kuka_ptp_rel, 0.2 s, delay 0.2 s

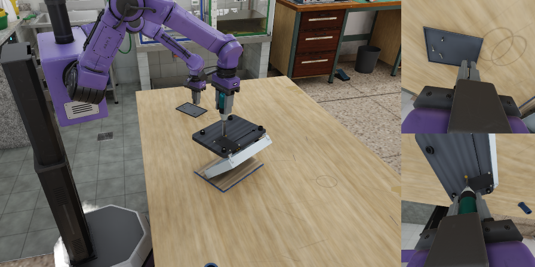R joints 156 11 -9 98 11 -69 1, 494 -354 293, -5 -1 -100, 17 -98 0, 35. L joints 107 0 22 62 -12 -58 64, 606 128 70, 0 0 -100, 39 -92 0, 7. Torso joints 764. Base. Camera 7 -1210 827, 35 76 -55, 90 -43 -1

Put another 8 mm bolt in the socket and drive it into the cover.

R: PTP_REL {A1 -0.26, A2 0.21, A3 -0.13, A4 -0.45, A5 -0.03, A6 -0.20, A7 -0.13}
R: GRIP(0.6)
L: PTP_REL {A1 -0.12, A2 -0.01, A3 0.02, A4 -0.18, A5 0.04, A6 -0.10, A7 -0.02}
L: GRIP(8.6)
